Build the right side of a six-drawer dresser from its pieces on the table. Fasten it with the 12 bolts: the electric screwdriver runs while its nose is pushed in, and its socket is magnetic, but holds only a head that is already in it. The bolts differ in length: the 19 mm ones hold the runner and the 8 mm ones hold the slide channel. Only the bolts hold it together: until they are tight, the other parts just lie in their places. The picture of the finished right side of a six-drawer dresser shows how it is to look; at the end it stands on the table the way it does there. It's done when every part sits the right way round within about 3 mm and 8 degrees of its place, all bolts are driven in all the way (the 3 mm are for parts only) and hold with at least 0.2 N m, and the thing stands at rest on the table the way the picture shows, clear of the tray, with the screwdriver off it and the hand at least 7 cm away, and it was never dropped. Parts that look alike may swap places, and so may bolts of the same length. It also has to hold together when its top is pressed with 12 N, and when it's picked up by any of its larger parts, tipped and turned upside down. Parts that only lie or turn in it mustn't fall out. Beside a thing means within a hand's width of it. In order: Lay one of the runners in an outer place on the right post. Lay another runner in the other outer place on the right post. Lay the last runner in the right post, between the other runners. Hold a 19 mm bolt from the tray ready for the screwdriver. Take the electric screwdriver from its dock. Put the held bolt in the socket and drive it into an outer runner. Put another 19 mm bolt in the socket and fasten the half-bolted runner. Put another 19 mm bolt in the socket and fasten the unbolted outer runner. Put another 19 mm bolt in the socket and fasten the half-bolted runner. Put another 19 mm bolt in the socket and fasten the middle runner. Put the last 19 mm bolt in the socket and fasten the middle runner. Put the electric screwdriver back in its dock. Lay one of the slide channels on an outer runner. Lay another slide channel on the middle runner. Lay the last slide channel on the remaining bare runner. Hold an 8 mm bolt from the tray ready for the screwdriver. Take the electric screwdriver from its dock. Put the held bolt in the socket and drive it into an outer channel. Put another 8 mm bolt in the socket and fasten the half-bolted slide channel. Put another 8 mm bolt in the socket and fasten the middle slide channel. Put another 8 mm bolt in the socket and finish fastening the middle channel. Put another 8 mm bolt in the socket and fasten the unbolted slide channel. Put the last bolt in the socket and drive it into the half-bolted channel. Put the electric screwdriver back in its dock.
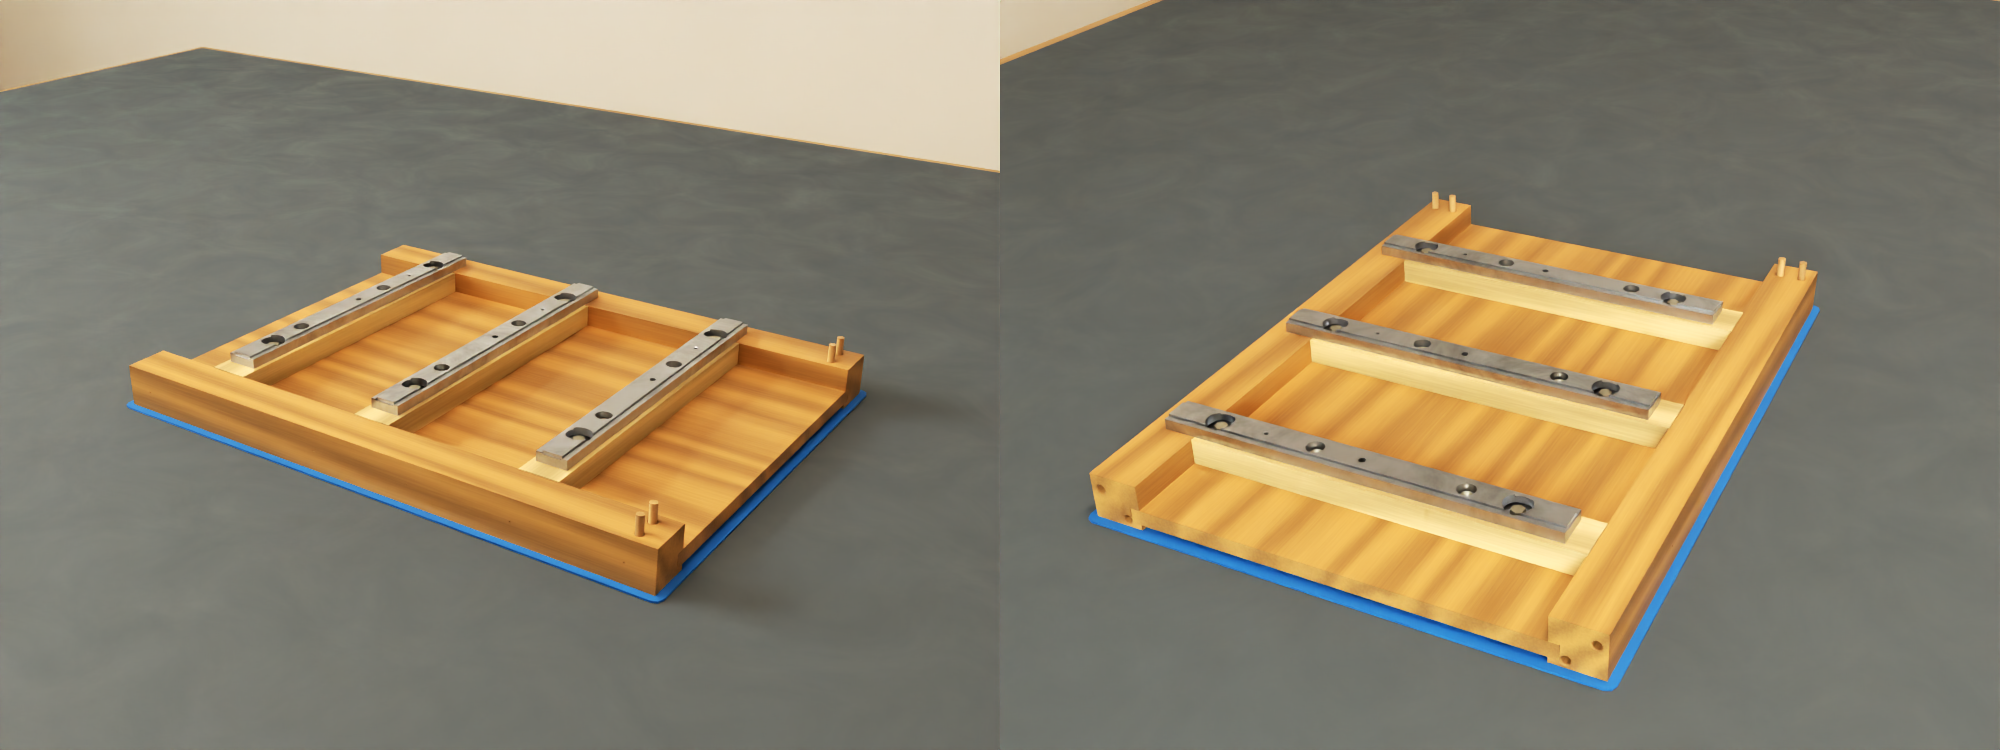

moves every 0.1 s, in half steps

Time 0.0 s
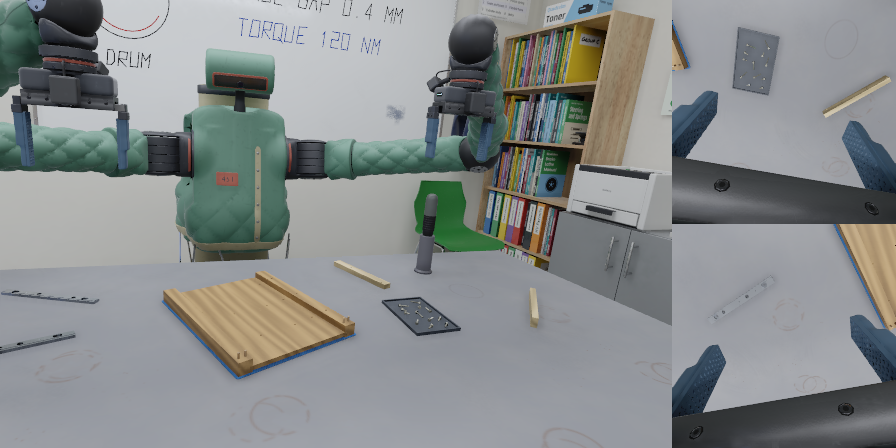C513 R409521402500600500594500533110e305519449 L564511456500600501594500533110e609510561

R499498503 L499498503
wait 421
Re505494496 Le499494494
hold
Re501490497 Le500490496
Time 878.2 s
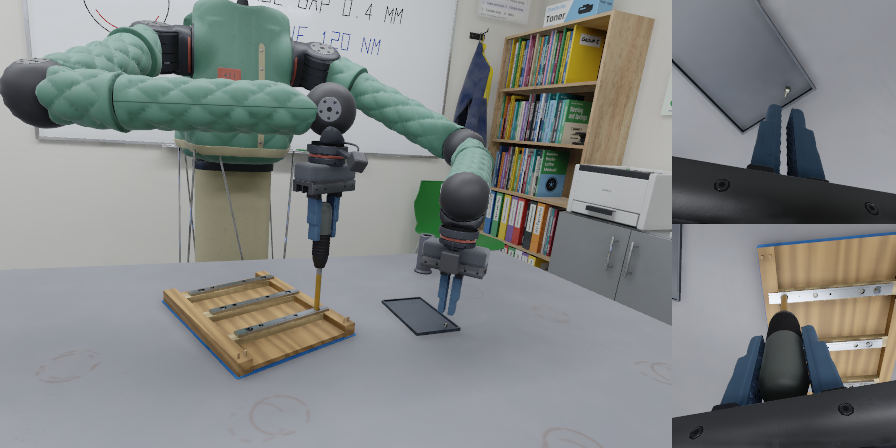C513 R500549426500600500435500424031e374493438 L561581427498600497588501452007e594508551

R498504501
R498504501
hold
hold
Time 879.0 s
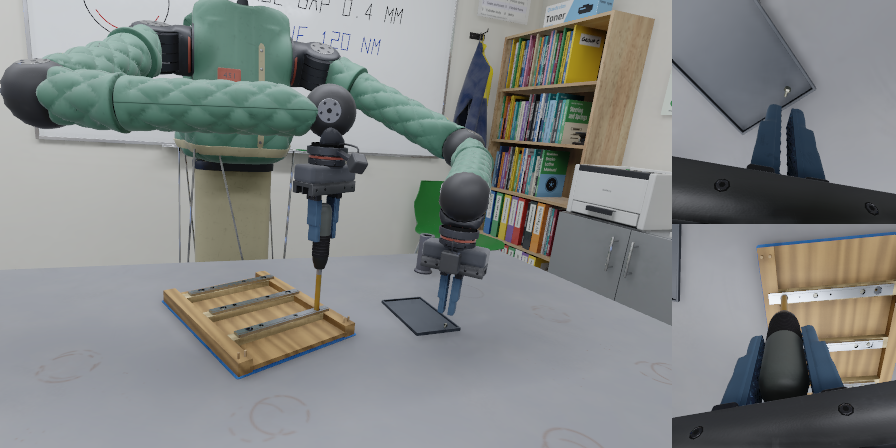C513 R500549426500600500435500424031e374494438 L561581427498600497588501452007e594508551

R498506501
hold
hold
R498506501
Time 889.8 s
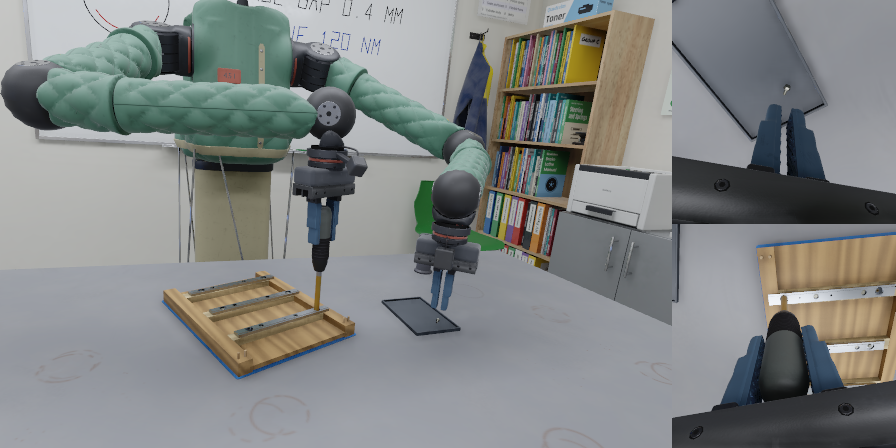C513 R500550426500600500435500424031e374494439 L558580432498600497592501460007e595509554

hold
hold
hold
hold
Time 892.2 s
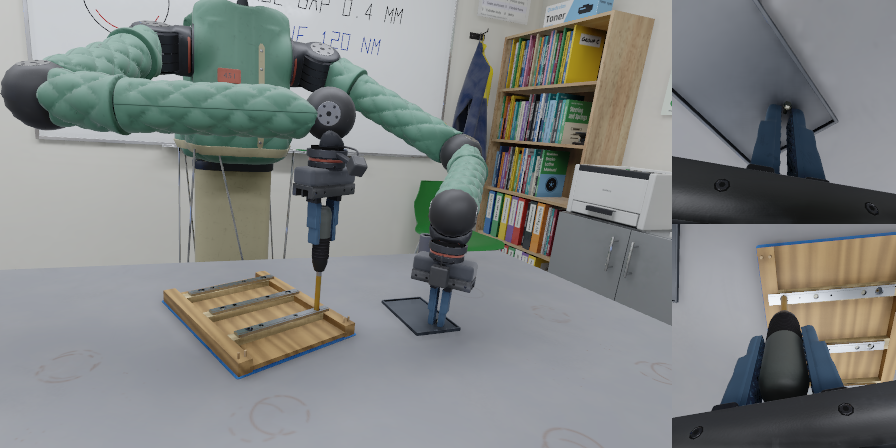C513 R500550426500600500435500424031e374494439 L558589432498600498588501452007e593512554

R498508501
hold
hold
R498506501
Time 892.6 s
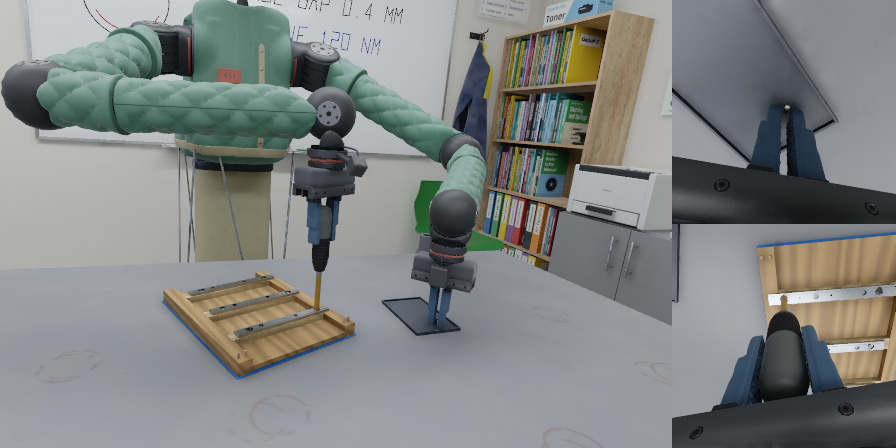C513 R500550426500600500435500424031e374494439 L558589432498600498588501452007e593512554

hold
hold
hold
hold
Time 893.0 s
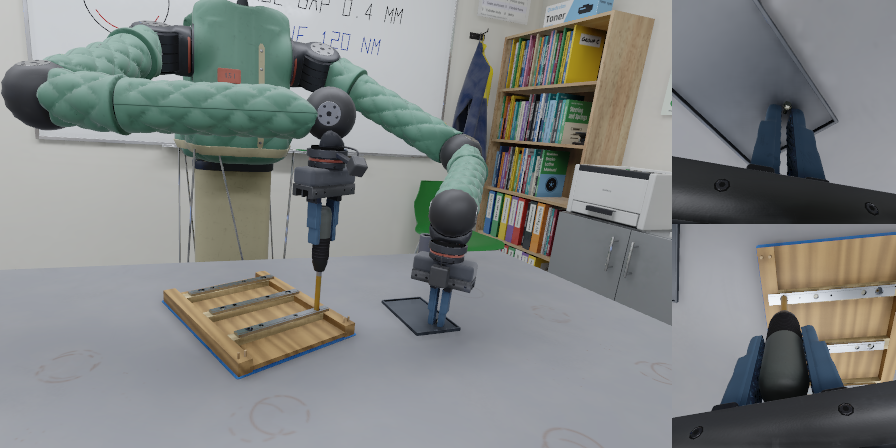C513 R500550426500600500435500424031e374494439 L558589432498600498588501452007e593512554

L496500502500502500503
L496500502500502500503
L498500501500500500497
hold
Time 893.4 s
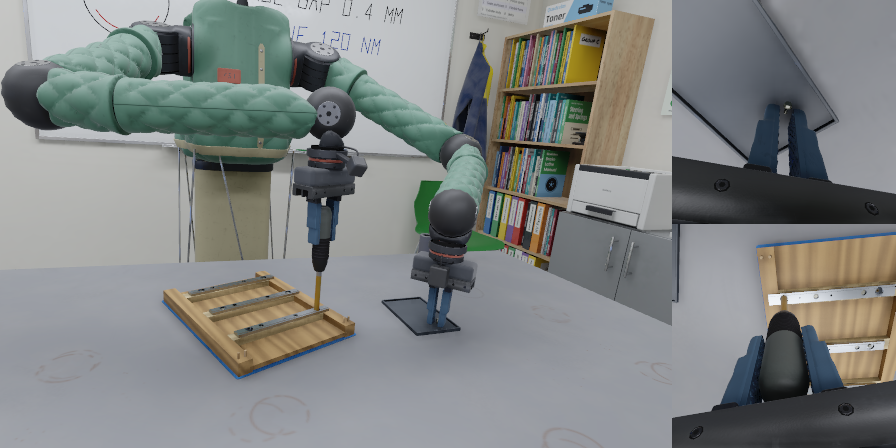C513 R500550426500600500435500424031e374494439 L558589432498600498587501451010e593512554

hold
hold
hold
L496500502500500500495
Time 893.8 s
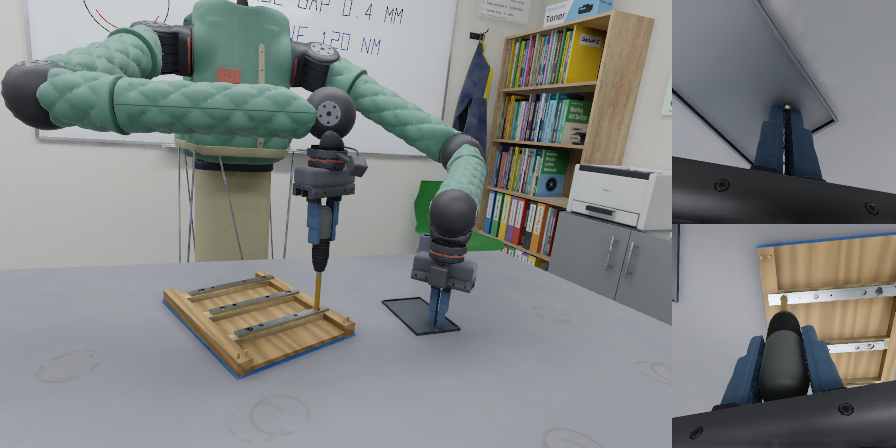C513 R500550426500600500435500424031e374494439 L558589432498600498587501452002e593512554

hold
hold
hold
hold
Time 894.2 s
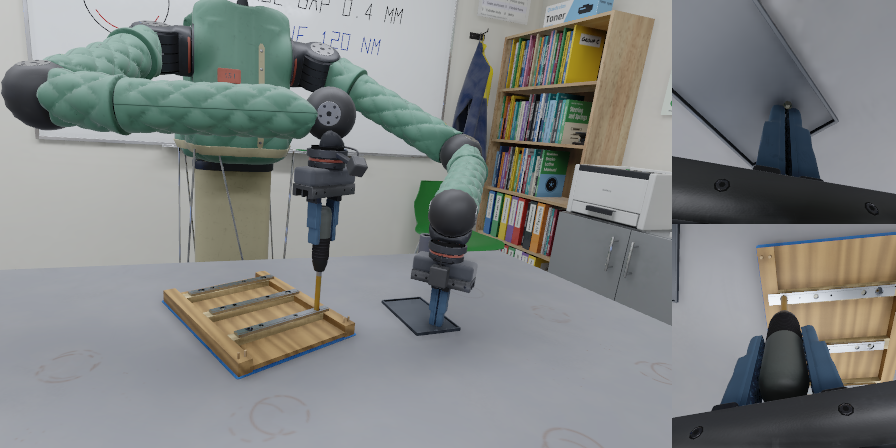C513 R500550426500600500435500424031e374494439 L558589432498600498587500451002e593512554

hold
hold
hold
hold
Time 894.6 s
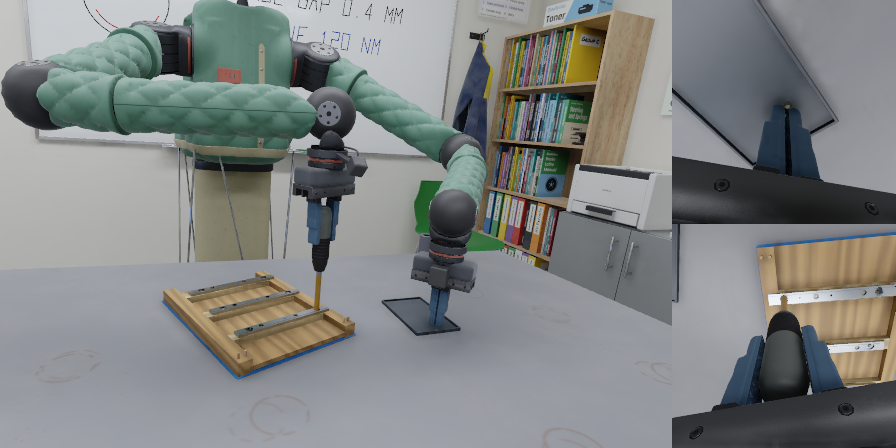C513 R500550426500600500435500424031e374494439 L558589432498600498587501451002e593512554

hold
hold
hold
hold
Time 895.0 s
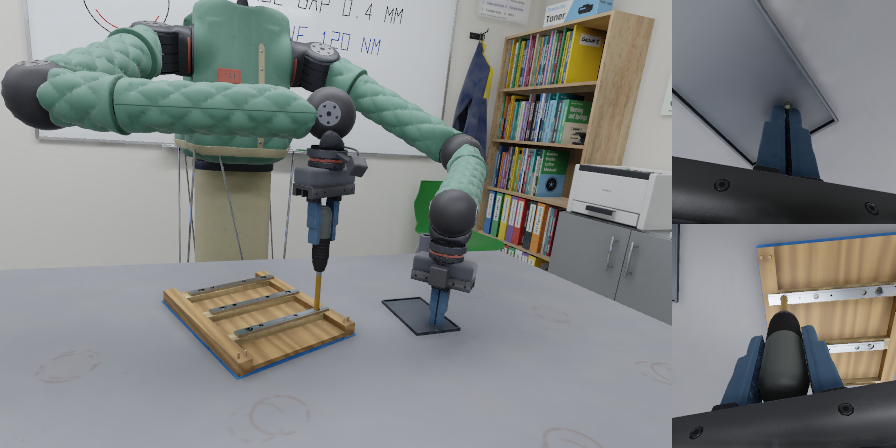C513 R500550426500600500435500424031e374494439 L558589432498600498587501451002e593512554

hold
hold
hold
hold
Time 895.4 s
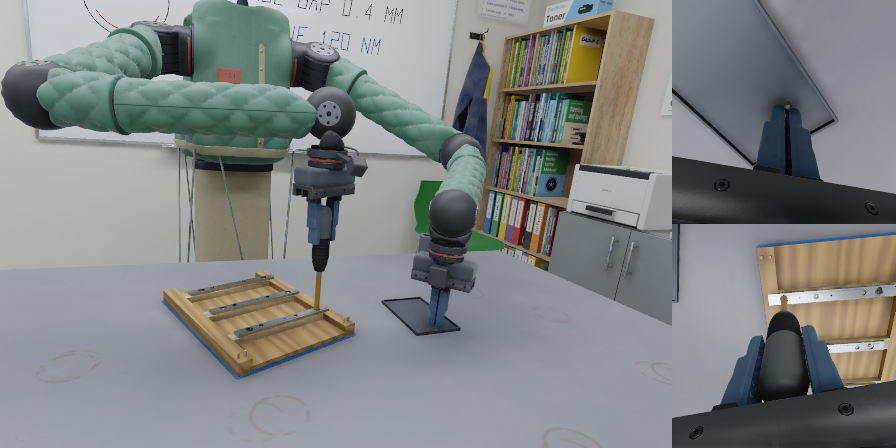C513 R500550426500600500435500424031e374494439 L558589432498600498587501451002e593512554

hold
hold
hold
hold
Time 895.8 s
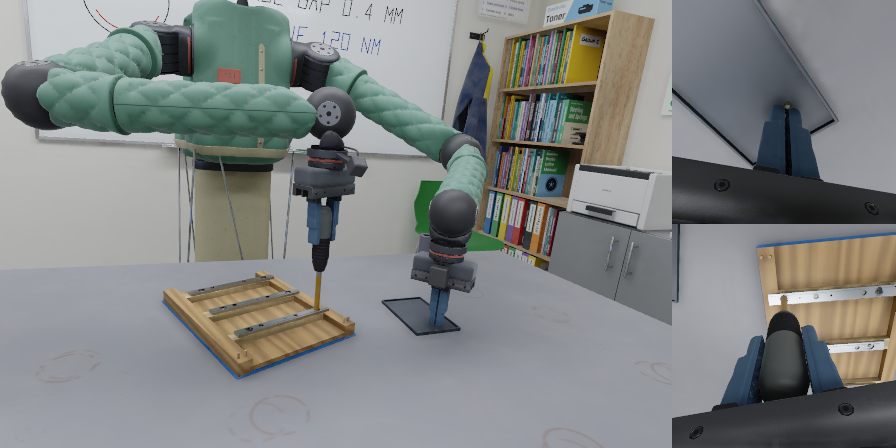C513 R500550426500600500435500424031e374494439 L558589432498600498587501451002e593512554

hold
hold
hold
hold
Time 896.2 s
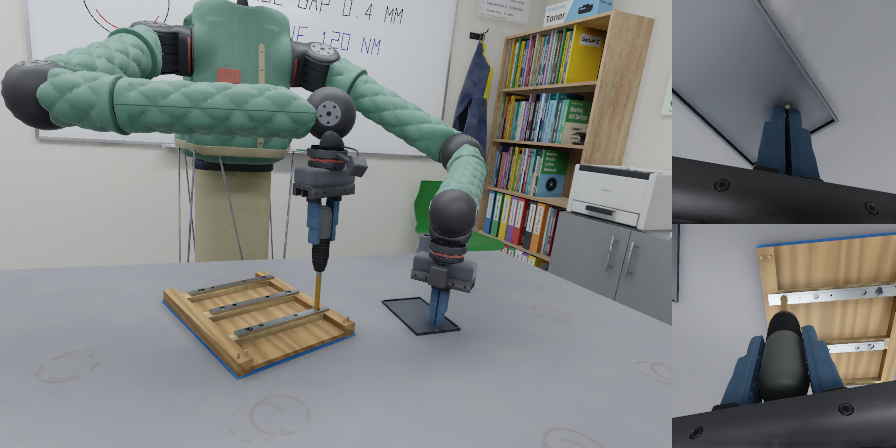C513 R500550426500600500435500424031e374494439 L558589432498600498587501451002e593512554

hold
hold
hold
hold
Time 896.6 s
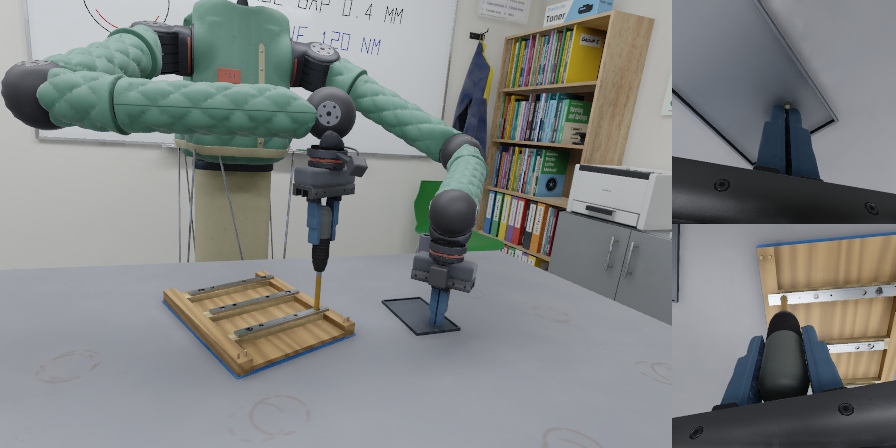C513 R500550426500600500435500424031e374494439 L558589432498600498587501451002e593512554

hold
hold
hold
hold
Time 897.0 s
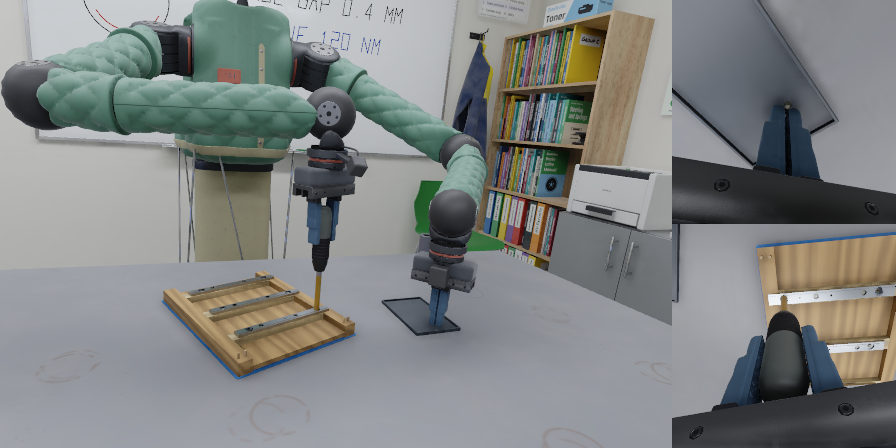C513 R500550426500600500435500424031e374494439 L558589432498600498587501451002e593512554

hold
hold
hold
hold
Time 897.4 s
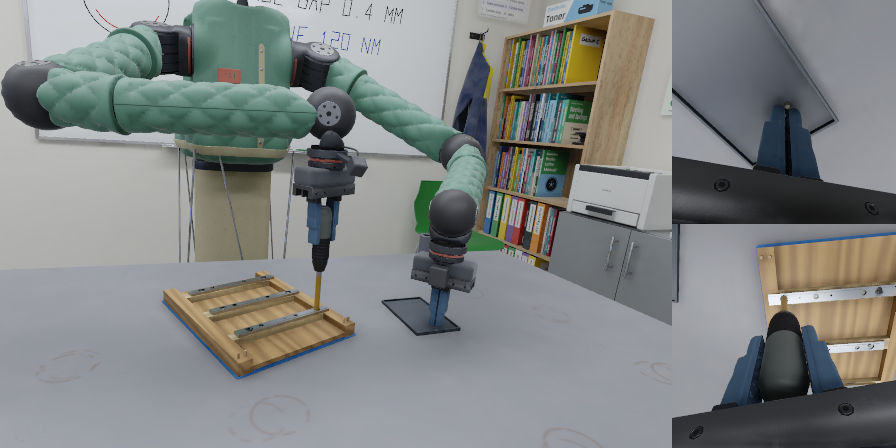C513 R500550426500600500435500424031e374494439 L558589432498600498587501451002e593512554

hold
hold
hold
hold
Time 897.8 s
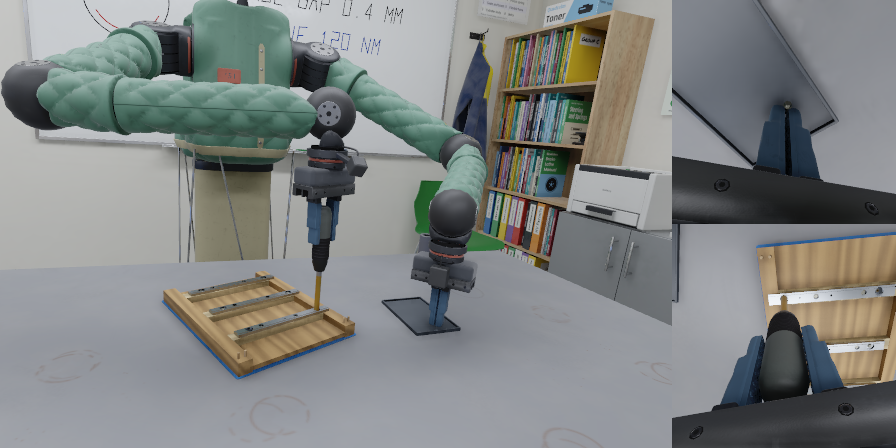C513 R500550426500600500435500424031e374494439 L558589432498600498587501451002e593512554

hold
hold
hold
hold
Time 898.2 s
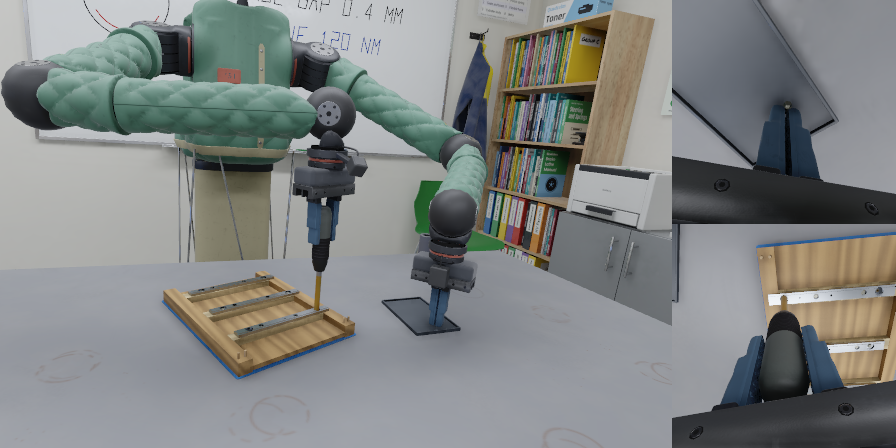C513 R500550426500600500435500424031e374494439 L558589432498600498587501451002e593512554

hold
hold
hold
hold
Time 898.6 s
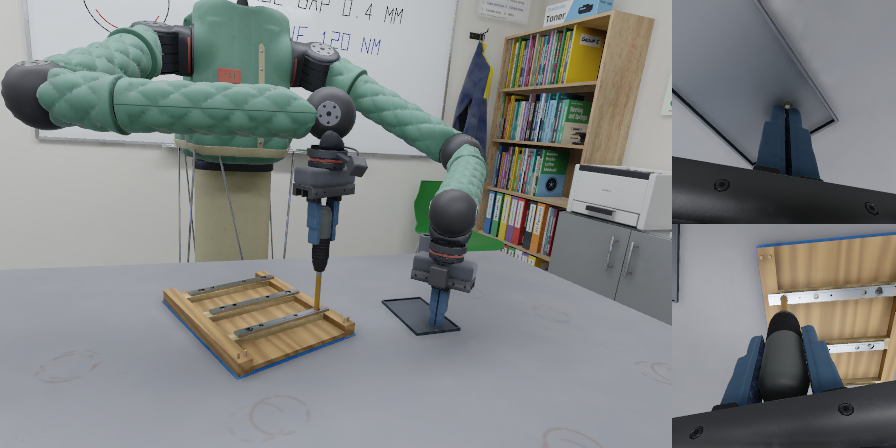C513 R500550426500600500435500424031e374494439 L558589432498600498587501451002e593512554

hold
hold
hold
hold
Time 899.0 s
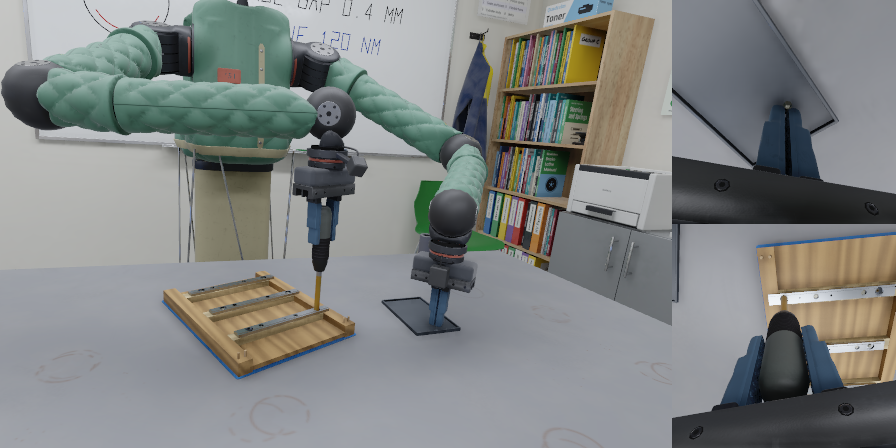C513 R500550426500600500435500424031e374494439 L558589432498600498587501451002e593512554

hold
hold
hold
hold
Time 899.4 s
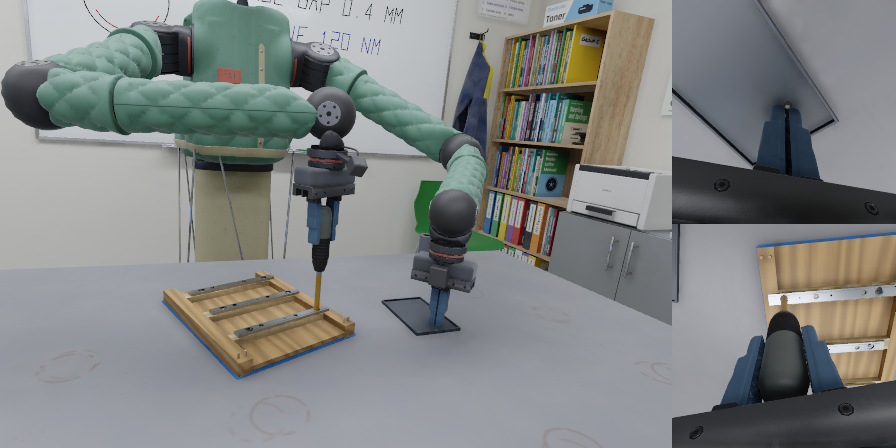C513 R500550426500600500435500424031e374494439 L558589432498600498587501451002e593512554

hold
hold
hold
hold
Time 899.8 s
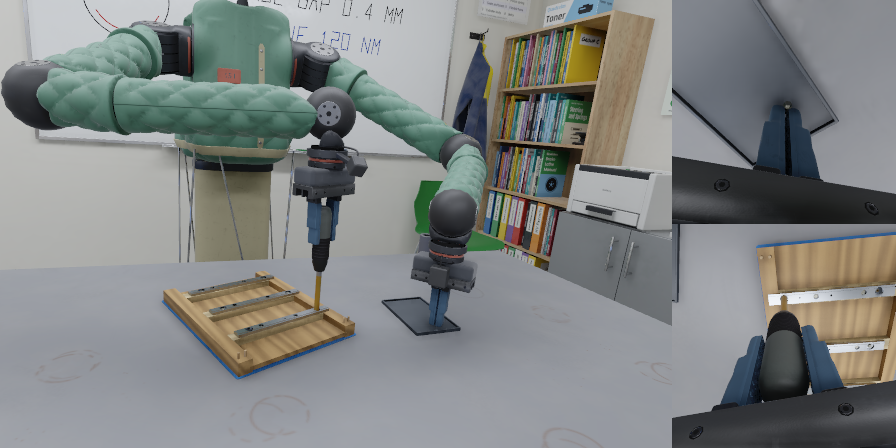C513 R500550426500600500435500424031e374494439 L558589432498600498587501451002e593512554

hold
hold
hold
hold
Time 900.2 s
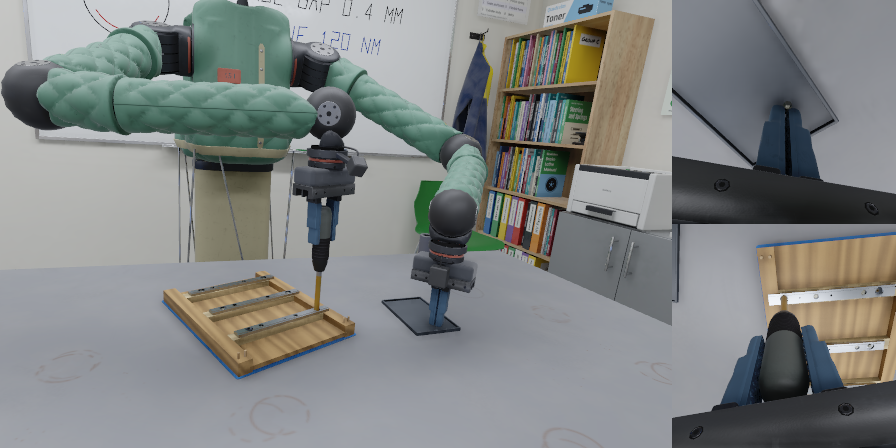C513 R500550426500600500435500424031e374494439 L558589432498600498587501451002e593512554

hold
hold
hold
hold
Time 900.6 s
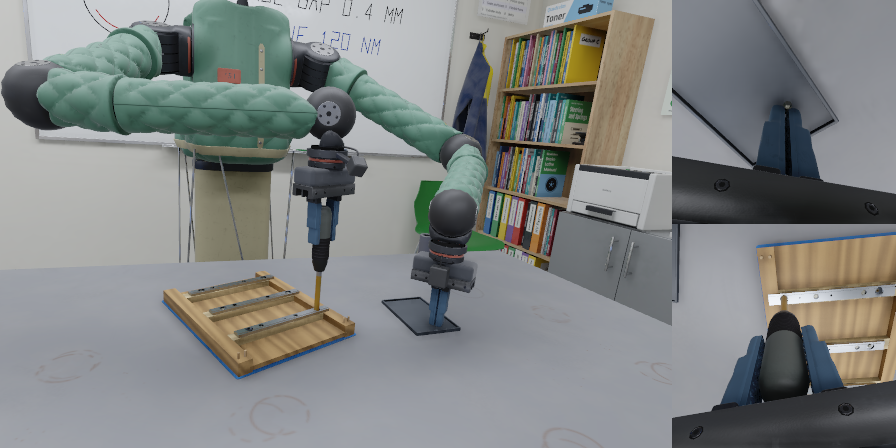C513 R500550426500600500435500424031e374494439 L558589432498600498587501451002e593512554

hold
hold
hold
hold
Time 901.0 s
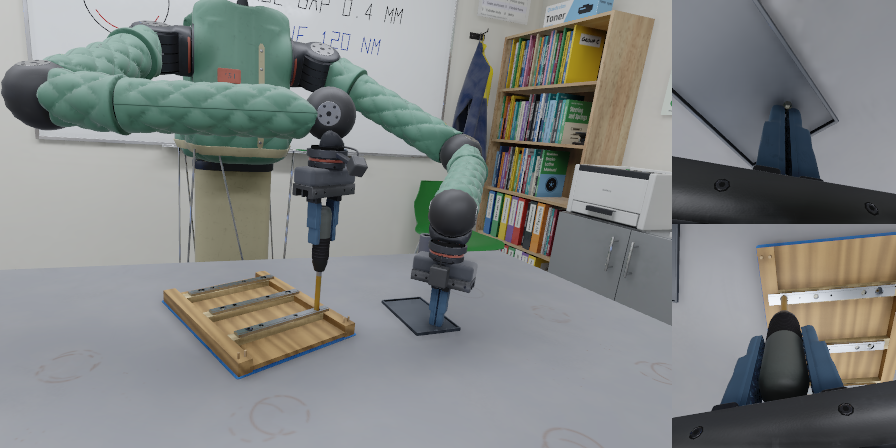C513 R500550426500600500435500424031e374494439 L558589432498600498587501451002e593512554

hold
hold
hold
L496496502
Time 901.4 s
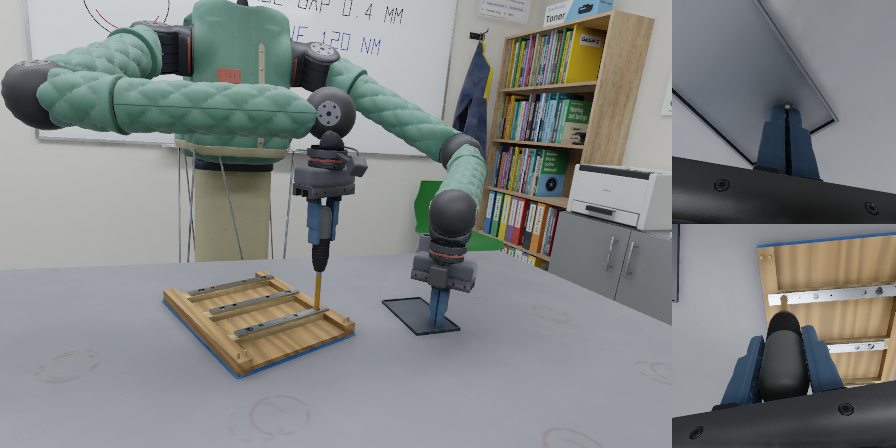C513 R500550426500600500435500424031e374494439 L558589432498600498587501451002e593512554

L495476503e498492487
L490452502497504499500
L479448501485530492500
L463462502470562483500
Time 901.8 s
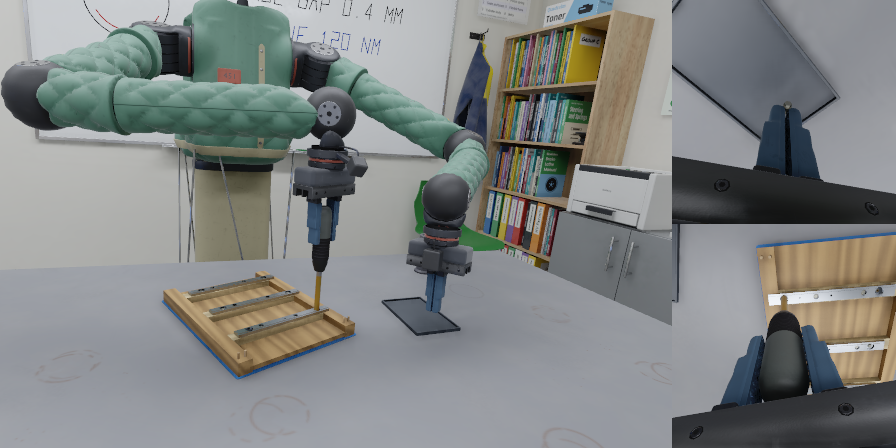C513 R500550426500600500435500424031e374494439 L555582432501600490579493439002e596509556

L452476505462578476500
L443480505460582468500
L440480504463582460500e510488517
L439480502464580453500
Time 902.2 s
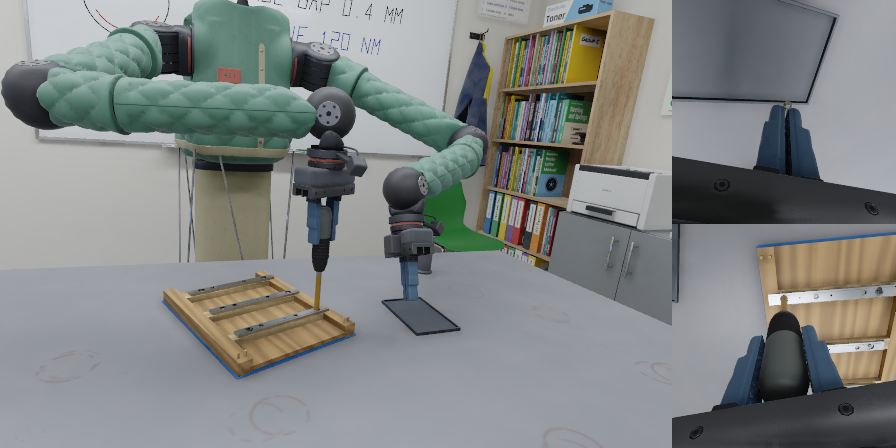C513 R500550426500600500435500424031e374494439 L543577433511591459524458413002e600506563

L441480502467576449500
L441482506468572442500
R497494504 L443480505469568435500
R497480504 L443480505472562431500
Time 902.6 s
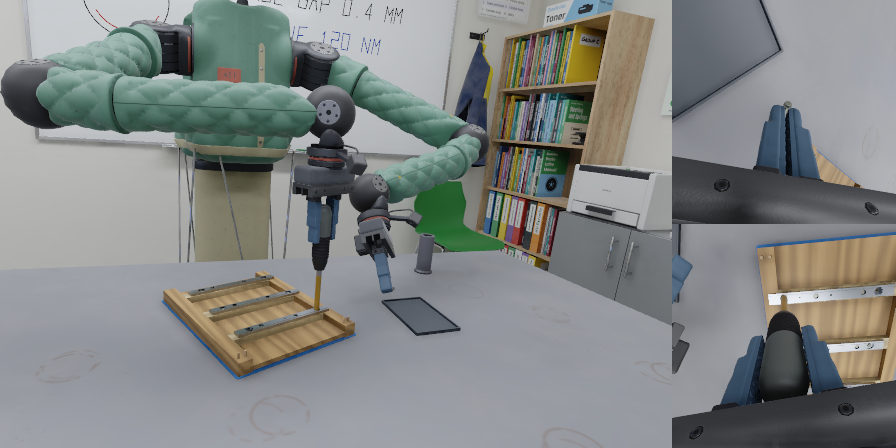C513 R500549426500600500435500424031e374494439 L531574434518572433457444429002e601505564

R499458503 L438478505473558424500
R502434504 L437474508474552422500e486504467
R517416516 L440474509476544421500
R535410532 L444476509477538420500
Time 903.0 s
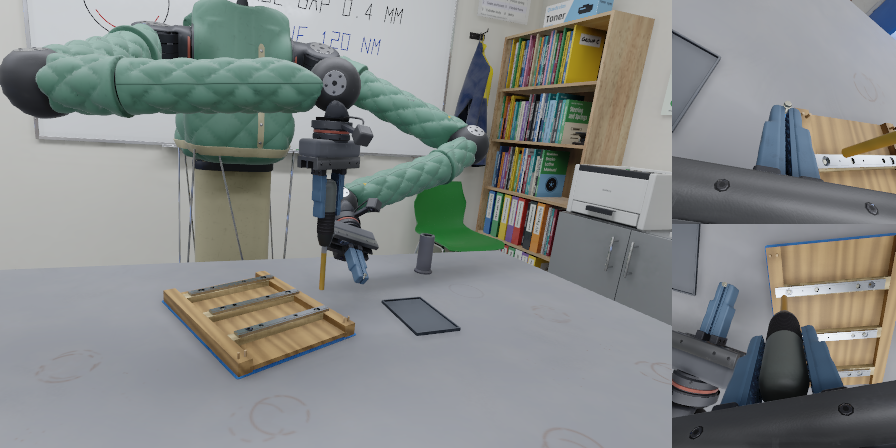C513 R503536428501600500435500424031e375489437 L519570435524545414411474462002e599505559

R550410540 L455480508482526433500
R550424540 L468484507486516451500
R537460531 L481492502492508473500
R520498519 L491496500
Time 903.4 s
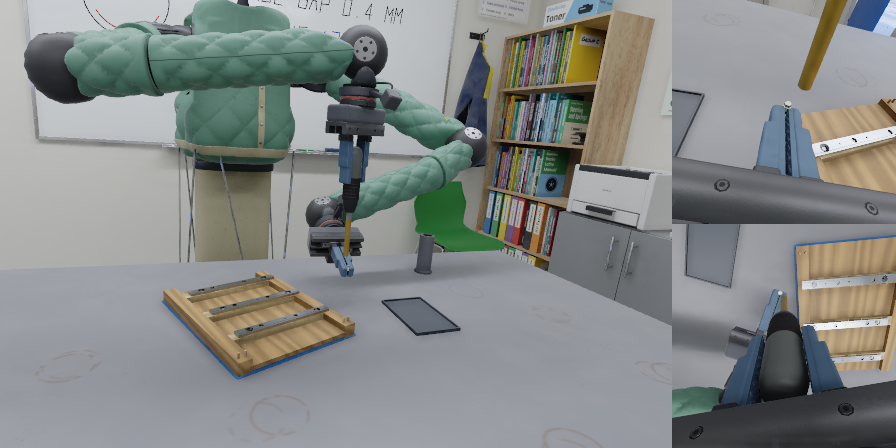C513 R513524436500600500435500424031e386482437 L513568436526530408404500473002e596507554

R506510508
hold
hold
hold
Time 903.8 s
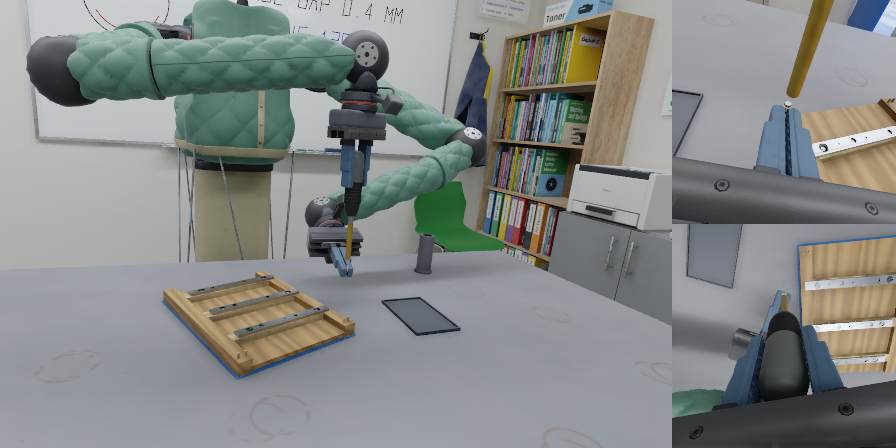C513 R513526436501600500435500424031e387483437 L513568436526530408404500473002e596507554

hold
hold
hold
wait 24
R498496501
